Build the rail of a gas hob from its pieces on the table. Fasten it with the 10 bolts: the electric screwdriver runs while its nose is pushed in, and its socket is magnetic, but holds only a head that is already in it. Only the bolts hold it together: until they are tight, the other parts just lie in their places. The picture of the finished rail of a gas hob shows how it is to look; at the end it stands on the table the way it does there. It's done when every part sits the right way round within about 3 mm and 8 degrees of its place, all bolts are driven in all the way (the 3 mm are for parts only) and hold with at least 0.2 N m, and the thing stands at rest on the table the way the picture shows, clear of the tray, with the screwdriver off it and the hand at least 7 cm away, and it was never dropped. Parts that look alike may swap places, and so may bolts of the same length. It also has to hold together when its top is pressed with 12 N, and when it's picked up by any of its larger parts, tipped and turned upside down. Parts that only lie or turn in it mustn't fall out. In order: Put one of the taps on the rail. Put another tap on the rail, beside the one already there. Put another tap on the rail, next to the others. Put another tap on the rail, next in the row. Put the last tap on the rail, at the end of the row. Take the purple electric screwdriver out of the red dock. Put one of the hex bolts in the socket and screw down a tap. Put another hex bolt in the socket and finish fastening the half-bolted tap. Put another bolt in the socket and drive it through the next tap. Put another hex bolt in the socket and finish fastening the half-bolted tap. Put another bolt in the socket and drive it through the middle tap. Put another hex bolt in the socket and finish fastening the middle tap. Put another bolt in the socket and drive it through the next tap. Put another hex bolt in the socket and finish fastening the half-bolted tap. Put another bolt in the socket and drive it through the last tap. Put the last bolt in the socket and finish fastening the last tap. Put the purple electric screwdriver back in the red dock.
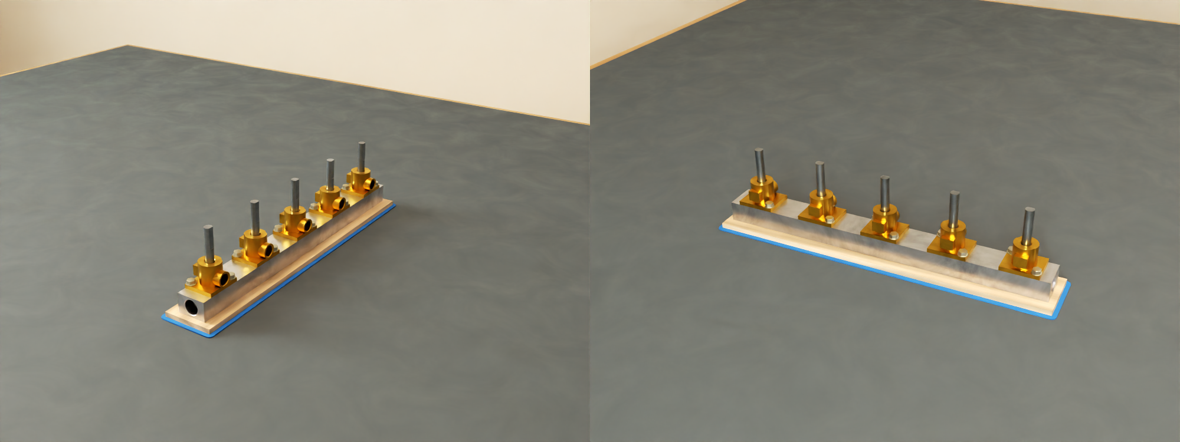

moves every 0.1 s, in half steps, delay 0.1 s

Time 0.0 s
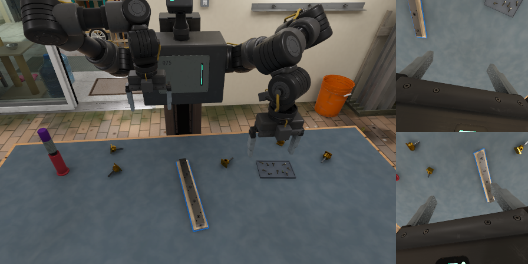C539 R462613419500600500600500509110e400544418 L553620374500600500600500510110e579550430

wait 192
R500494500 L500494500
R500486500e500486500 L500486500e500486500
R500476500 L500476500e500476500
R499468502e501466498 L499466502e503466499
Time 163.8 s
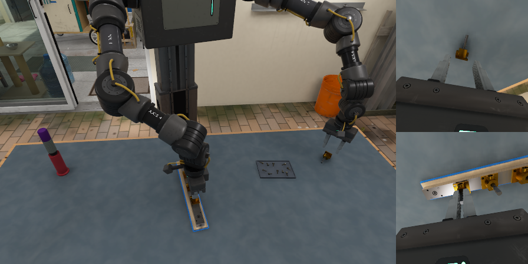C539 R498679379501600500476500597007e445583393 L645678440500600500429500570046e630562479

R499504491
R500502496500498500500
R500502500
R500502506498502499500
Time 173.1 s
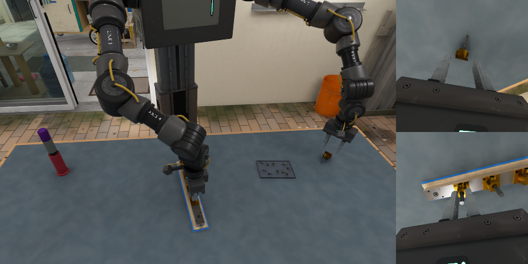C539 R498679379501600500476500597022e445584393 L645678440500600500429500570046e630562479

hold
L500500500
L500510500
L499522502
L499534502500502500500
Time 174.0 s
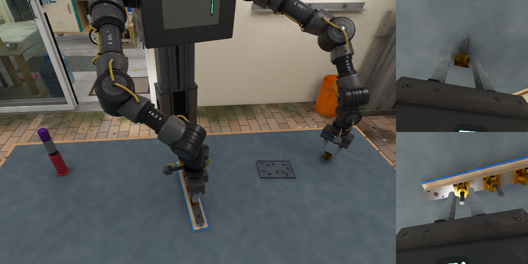C539 R498679379501600500476500597026e445584393 L645686440500600500429500571046e626569478

L500522500
L500514500
L500506500
hold
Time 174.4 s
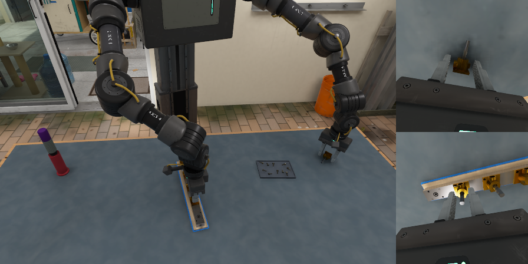C539 R498679379501600500476500597026e445584394 L645691440500600500429500571046e623574476

L499498502500500500460
L500498500500500500460
L500500500500500500460
hold
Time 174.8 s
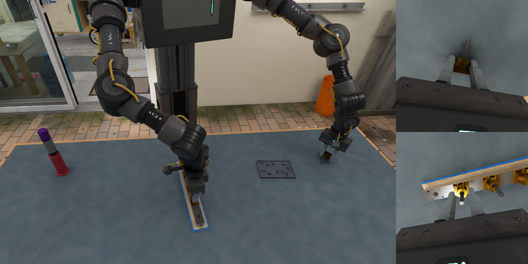C539 R498679379501600500476500597026e445584394 L645691440500600500429500571030e623574476

hold
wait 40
R500492500 L500492500
R498476499 L498476499
R503452503501494498500 L491454496499500502500
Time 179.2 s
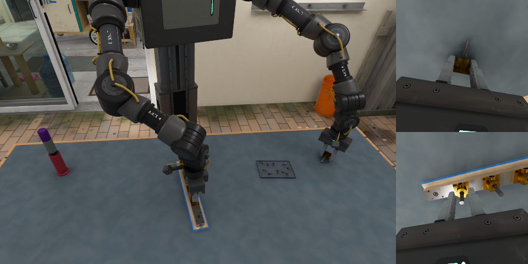C539 R498678379501600500476500597026e444583393 L645689440500600500429500571030e624573477

R512428509501484496500e484462475 L476434491497502507500
R526428521502468488500e488450470 L446436484494506517500
R542444529505450481500 L415454476490510526500
R552464537506436474500 L392474469485512533500
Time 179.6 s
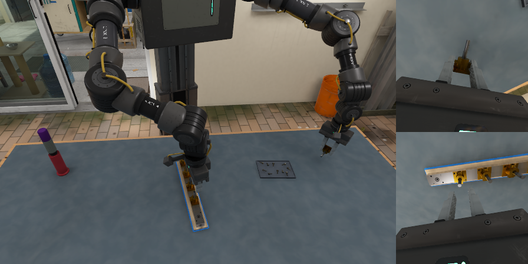C539 R502666381506600501462501593026e442577389 L638679438493600497431497572030e630565480

R558472539503430471500 L385480464484514535500
R556474539497430469500 L386480467483514534500
R557472541493430467500 L384480466482514536500
R555472541491432467500 L386480467483512534500
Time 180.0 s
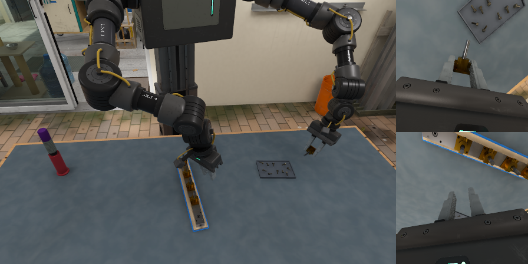C539 R513660389523597509425512565026e440574387 L616675431471595489440491579030e631563483

R557470541490432466500 L384478466481512533500
R558470539486434465500 L384478466481512533500
R558470539482436463500 L386478467478510534500
R556470539480440462500 L385478464478510534500
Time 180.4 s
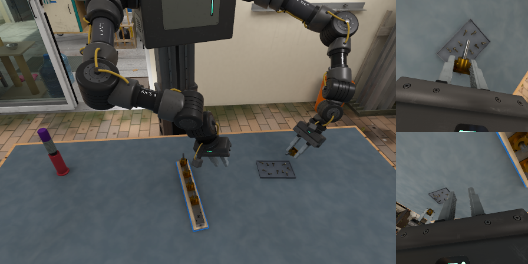C539 R524655397539591515409535524026e438573387 L594671424449584480449489585030e631567484

R550472537481444465500 L388476468477510532500
R545474532481450467500 L386476467477510532500
R539478528484458470500 L388476468477508532500
R528484522485470477500 L394478470477508532500
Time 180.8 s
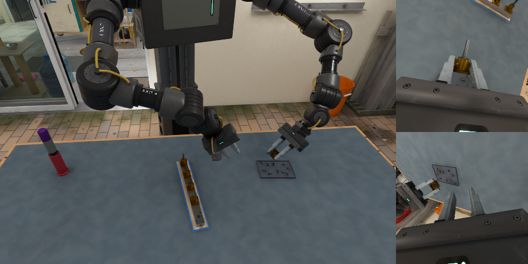C539 R534649404553582521418556485026e438574387 L571666418431567473457492590030e627573483

R518488515489480483500 L402478471478506528500
R511492511493488491500 L413480475480506524500
L427482478483504521500
R502498501 L444488483487502517500
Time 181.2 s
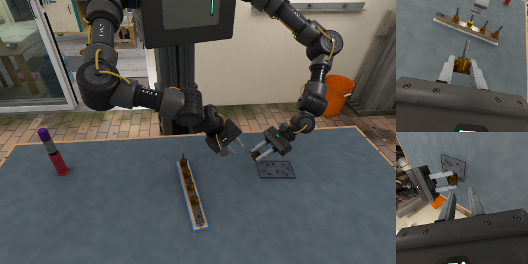C539 R537647407558578523427562471026e438574387 L553662412419549468462497593030e622582481

L462492487491502512500
L477494493493502506500
L490498498497500503500
hold
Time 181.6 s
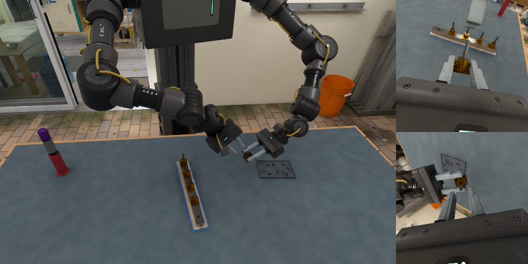C539 R538647407558578523427562471026e438574387 L546661410415541467464500593030e618586480

hold
L500498500
hold
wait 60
R507506503501500498500
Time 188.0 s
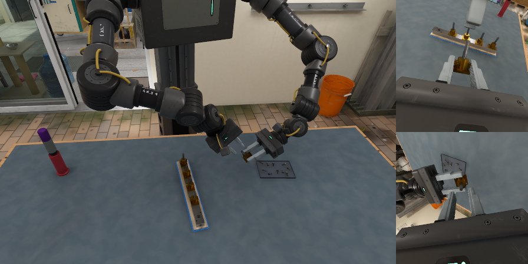C539 R538647407558578523427562471026e438574387 L546661410415541466463500593030e618587480

R515516506499500497500
R520524510
R524528509
R524530509
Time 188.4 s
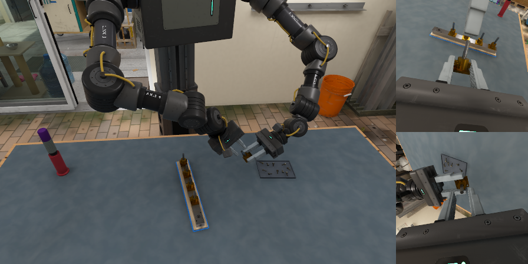C539 R540650408558578523428563471026e440576388 L545661410415541466463500593030e618587480

R522530509
R517524506
R513516505498502499474
hold
